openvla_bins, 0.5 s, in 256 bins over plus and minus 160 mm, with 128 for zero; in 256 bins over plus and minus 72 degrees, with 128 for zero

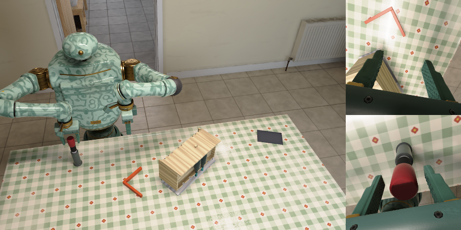R -522 136 1546, -1 76 65, -98 12 -15, 62. L -207 54 1391, -2 74 67, -19 -66 73, 60. Base. Camera 1318, 1 -74 -67

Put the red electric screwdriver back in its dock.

129 76 82 128 128 128 143 128 128 128 128 128 128 140 128 128 128
